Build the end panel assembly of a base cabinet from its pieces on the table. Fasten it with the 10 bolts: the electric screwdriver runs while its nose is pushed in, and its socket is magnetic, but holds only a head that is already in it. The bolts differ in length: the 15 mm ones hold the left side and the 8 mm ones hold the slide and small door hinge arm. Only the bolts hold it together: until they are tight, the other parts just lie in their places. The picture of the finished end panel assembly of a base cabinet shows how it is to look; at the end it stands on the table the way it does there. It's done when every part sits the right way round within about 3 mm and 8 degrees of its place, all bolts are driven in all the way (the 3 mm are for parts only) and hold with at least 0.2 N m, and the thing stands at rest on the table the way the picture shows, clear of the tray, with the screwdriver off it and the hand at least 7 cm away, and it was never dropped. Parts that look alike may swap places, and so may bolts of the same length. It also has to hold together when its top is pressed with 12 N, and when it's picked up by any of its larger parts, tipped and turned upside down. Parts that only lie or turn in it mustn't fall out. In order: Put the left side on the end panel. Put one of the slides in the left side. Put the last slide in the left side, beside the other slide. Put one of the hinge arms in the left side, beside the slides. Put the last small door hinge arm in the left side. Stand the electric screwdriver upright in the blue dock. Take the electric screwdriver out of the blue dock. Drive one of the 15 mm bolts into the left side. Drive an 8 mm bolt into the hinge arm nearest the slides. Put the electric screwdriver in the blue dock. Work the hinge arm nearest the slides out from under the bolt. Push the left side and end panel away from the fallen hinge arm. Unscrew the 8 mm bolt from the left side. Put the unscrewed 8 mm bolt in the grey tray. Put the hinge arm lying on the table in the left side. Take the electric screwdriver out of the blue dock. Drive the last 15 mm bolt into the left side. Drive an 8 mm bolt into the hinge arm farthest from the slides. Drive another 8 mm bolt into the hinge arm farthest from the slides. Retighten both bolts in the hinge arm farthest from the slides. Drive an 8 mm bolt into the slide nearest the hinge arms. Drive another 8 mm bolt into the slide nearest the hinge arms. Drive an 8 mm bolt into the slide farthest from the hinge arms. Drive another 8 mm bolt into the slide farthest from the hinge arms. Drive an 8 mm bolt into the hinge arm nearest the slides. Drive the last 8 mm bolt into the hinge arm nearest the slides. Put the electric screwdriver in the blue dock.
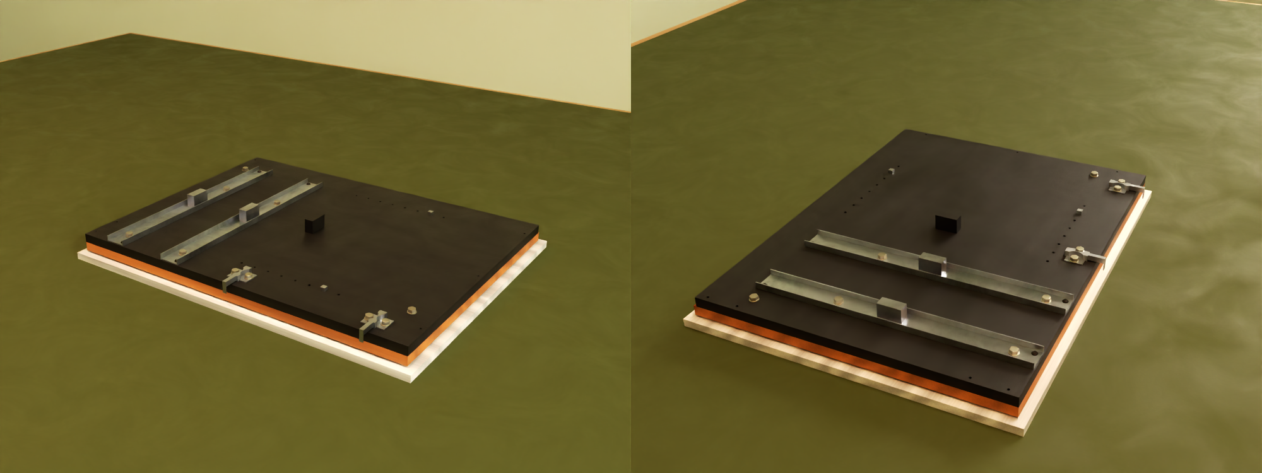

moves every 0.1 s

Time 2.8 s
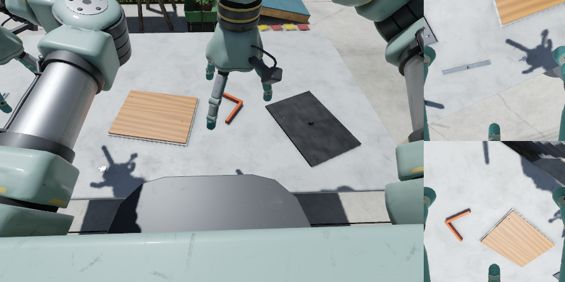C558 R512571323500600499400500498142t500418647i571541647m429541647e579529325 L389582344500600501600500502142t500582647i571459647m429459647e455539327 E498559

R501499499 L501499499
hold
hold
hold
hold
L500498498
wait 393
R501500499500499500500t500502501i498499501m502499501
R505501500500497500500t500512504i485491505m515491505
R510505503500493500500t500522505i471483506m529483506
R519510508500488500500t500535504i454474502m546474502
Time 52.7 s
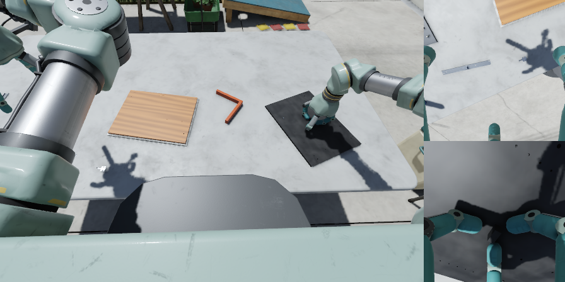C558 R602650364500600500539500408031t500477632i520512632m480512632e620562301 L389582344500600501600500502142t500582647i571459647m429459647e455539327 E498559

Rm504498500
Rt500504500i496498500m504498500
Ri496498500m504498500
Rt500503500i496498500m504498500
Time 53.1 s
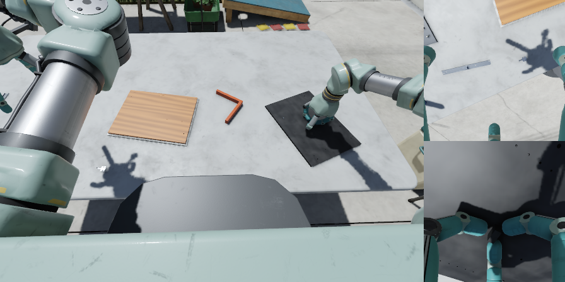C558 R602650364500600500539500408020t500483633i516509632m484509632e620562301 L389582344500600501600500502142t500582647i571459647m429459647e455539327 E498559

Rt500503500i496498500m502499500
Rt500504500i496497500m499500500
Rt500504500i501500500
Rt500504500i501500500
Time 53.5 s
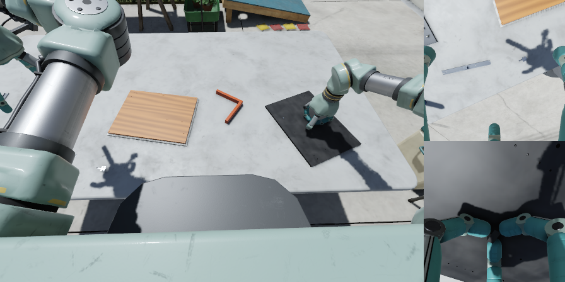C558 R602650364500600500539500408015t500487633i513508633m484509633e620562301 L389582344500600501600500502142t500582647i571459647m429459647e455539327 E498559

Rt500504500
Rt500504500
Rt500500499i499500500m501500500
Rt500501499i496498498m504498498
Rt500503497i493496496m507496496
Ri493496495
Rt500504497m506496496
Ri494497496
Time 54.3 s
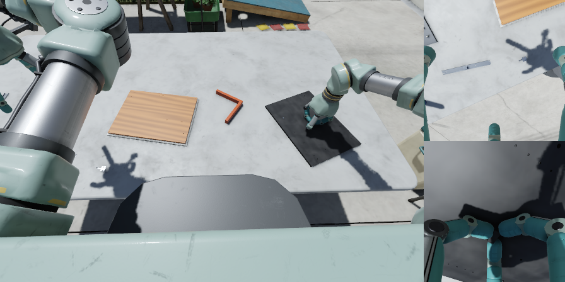C558 R602650364500600500539500408010t500491632i512507632m486508632e620562301 L389582344500600501600500502142t500582647i571459647m429459647e455539327 E498559

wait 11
Rt500506497i492495495m508494495
Rt500511493i485491489m515491489
Rt500515488i480488482m520488482
R499497499
R499496499
R498493499m520488482
R499487499
R499478499
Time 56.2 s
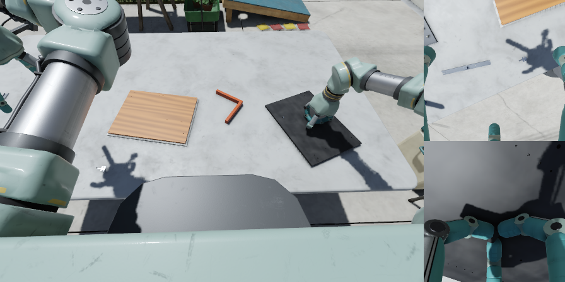C558 R602649363500600500539500408009t500491632i512506632m486508632e620562300 L389582344500600500600500502142t500582647i571459647m429459647e455539327 E498559

R500470499i480489482
R499463499
R499462498
R499467498t500515487
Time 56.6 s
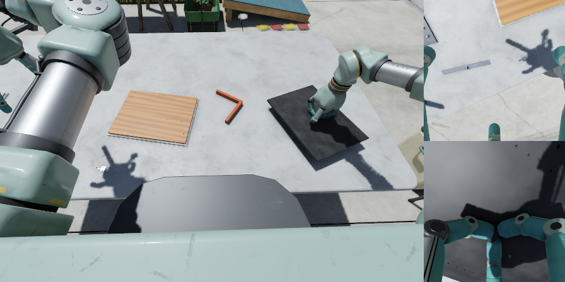C558 R602639363500600500539500408009t500491632i512506632m486508632e622557299 L389582344500600501600500502142t500582647i571459647m429459647e455539327 E498559

R499475498
R499484499
hold
hold
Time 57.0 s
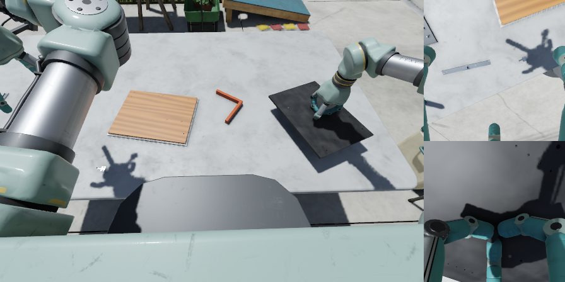C558 R602635364500600500539500408009t500491632i512506632m486508632e623554299 L389582344500600501600500502142t500582647i571459647m429459647e455539327 E498559

hold
hold
hold
hold
Rm519488483
hold
hold
hold
hold
hold
hold
hold
Rm519487483
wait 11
Rt500515486
hold
B501505500
B502515500
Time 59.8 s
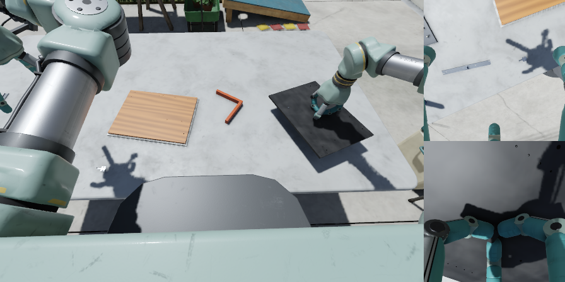C558 R602635364500600500539500408009t500491632i512506632m486508632e623554299 L389582344500600501600500502142t500582647i571459647m429459647e454539327 E498559

B503527500
B505538500
B506548501
B507556501
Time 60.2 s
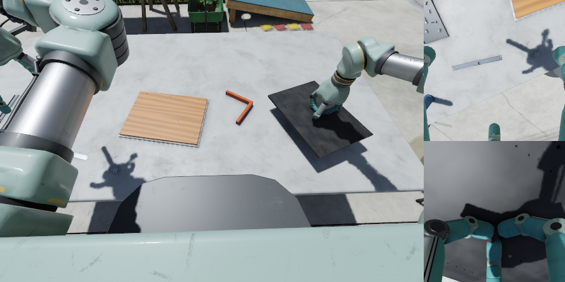C559 R592637363500600500540500408009t500491632i512506632m486508632e615556299 L379584340500600501600500504142t500582647i571459647m429459647e445542324 E498559

B508563501
B509567500
B508569500
B508568501
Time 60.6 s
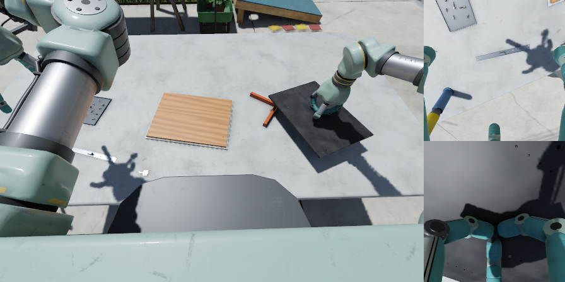C558 R594640368500600500539500408009t500491632i512506632m486508632e616559303 L381587347500600501600500502142t500582647i571459647m429459647e447544330 E498559

B508567501
B508562501
B507556500
B506547500
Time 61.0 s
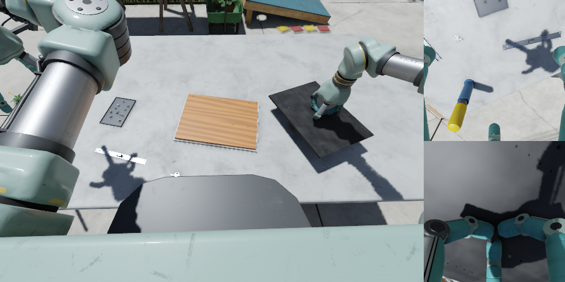C558 R599636358500600500539500408009t500491632i512506632m486508632e622555294 L386584338500600501600500502142t500582647i571459647m429459647e453541321 E498559

Rt500516486 B505538500
Ri481488482 B503526501
Rm519487484 B502515500
hold
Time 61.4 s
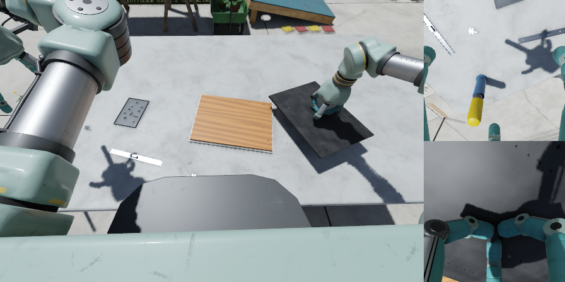C559 R601633362500600500539500408009t500491632i512506632m486508632e624553297 L388581341500600501600500503142t500582647i571459647m429459647e456538324 E498559

hold
hold
hold
hold
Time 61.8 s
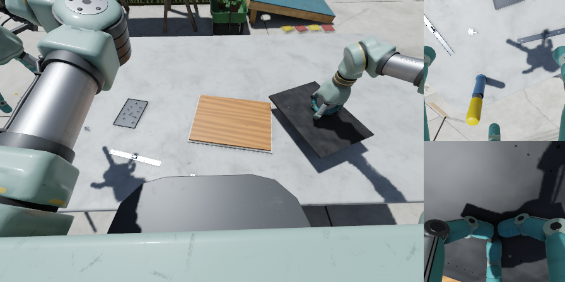C558 R598637365500600500540500408009t500491632i512506632m486507632e620556301 L385583342500600501600500504142t500582647i571459647m429459647e451541326 E498559

hold
hold
hold
hold
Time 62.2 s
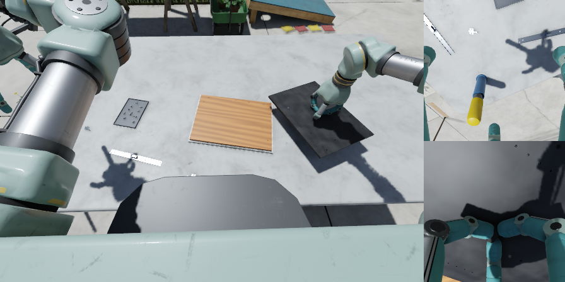C559 R601633362500600500539500408009t500491632i512506632m486507632e623553298 L388581341500600501600500503142t500582647i571459647m429459647e454538325 E498559

Rt500516485
hold
hold
hold
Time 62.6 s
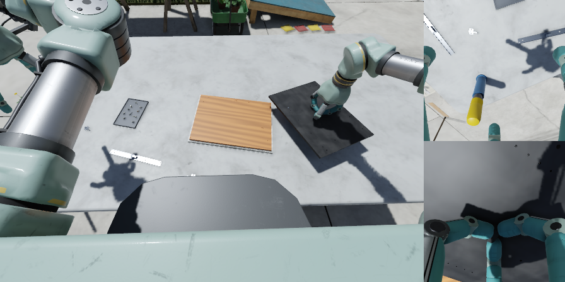C559 R601633362500600500539500408009t500491632i512506632m486507632e623553298 L388581341500600501600500503142t500582647i571459647m429459647e454538325 E498559

hold
hold
hold
hold
hold
hold
hold
Rm518487484
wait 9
Ri481488483
hold
Rm518486484
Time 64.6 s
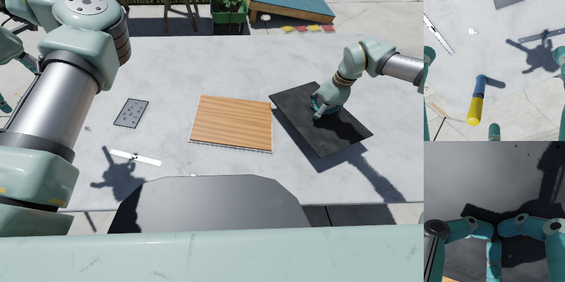C559 R601633362500600500539500408009t500491632i512506632m486507632e623553298 L388581341500600501600500503142t500582647i571459647m429459647e454538325 E498559

hold
hold
hold
hold
hold
hold
hold
Rt500516484
hold
hold
hold
hold
hold
hold
hold
hold
hold
hold
hold
hold
hold
hold
Rt500517484
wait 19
Rt500517483
Rm517486485
hold
hold
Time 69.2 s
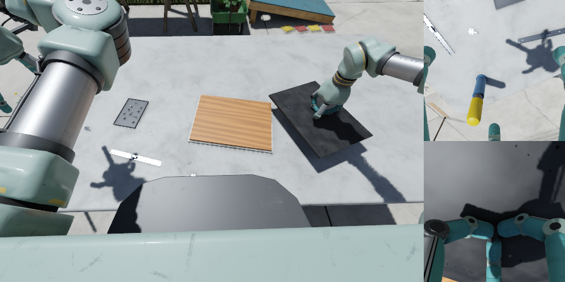C559 R601633362500600500539500408009t500491632i512506633m486507632e623553298 L388581341500600501600500503142t500582647i571459647m429459647e454538325 E498559

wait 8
R498497499
R495498499500499500500
R490498499500497500500
R483498500500494500500
R475497500501491500500
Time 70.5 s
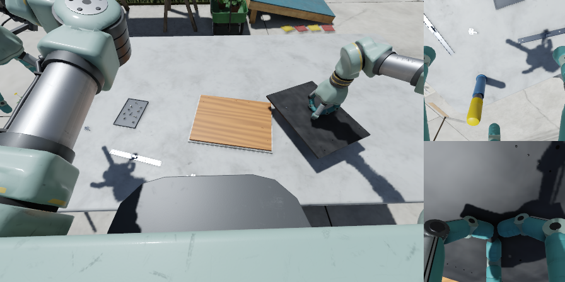C559 R598634362500600499542500409009t500491632i512506633m486507632e622553299 L388581341500600501600500503142t500582647i571459647m429459647e454538325 E498559

R466497500501488500500
R458496499501485500500
R450496500500482500500
R445496500500480501500
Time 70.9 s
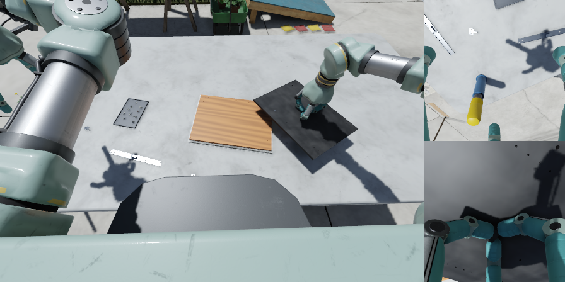C559 R586633363499600500556500417009t500491632i512506633m486507632e619553302 L388581341500600501600500503142t500582647i571459647m429459647e454538325 E498559

R443497501500479501500
R442497501501479501500
R442497502501479501500
R442497502501479501500
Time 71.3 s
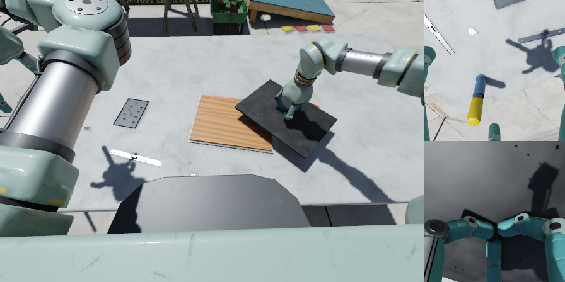C559 R569633364498600500573501432009t500491632i512506633m486507632e612553308 L388581341500600501600500503142t500582647i571459647m429459647e454538325 E498559

R442497502501479501500
R442498501501479500500
R442498500501479500500
R442498500501479500500
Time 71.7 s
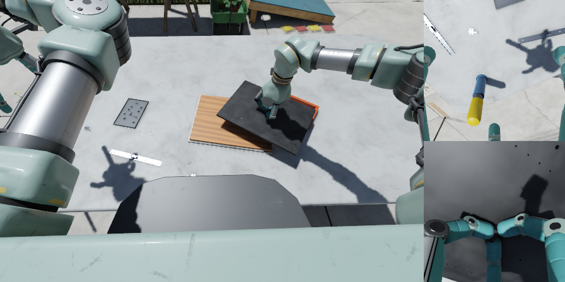C559 R551634364498600500586502449009t500491632i512506633m486507632e602553315 L388581341500600501600500503142t500582647i571459647m429459647e454538325 E498559

R441497500501479501500
R442498501501480501500
R445500502501481501500
R450503502501483501500
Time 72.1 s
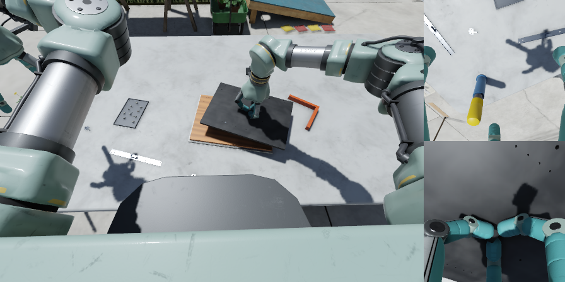C559 R534634365497600500595503468009t500491632i512506633m486507632e590554321 L388581341500600501600500503142t500582647i571459647m429459647e454538325 E498559

R458506501501485501500i482488482
R466509500501488500500
R475512500501491500500
R484514499501494500500
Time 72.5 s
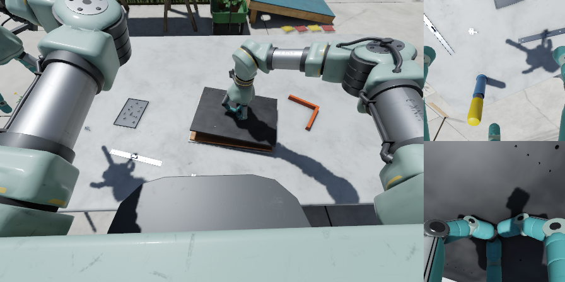C559 R525637366497600500598503480009t500491632i512506633m486507632e581556324 L388581341500600501600500503142t500582647i571459647m429459647e455538325 E498559

R492515499
R497513499
R500509499
R501506499
